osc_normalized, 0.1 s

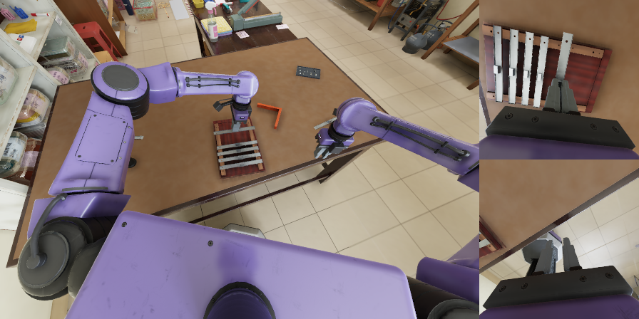R 480 -231 112, 0 0 -100, 15 -99 0, 19. L 561 117 92, -6 17 -98, 93 36 0, 7. Base. Camera 114 12 643, 47 9 -88, 19 -98 0

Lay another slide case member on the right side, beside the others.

[0.000, 0.000, 0.000, 0.000, 0.000, 0.000, 0.60, -0.011, -0.012, -0.047, 0.000, 0.000, 0.000, 1.00, 0.000, 0.000, 0.000]
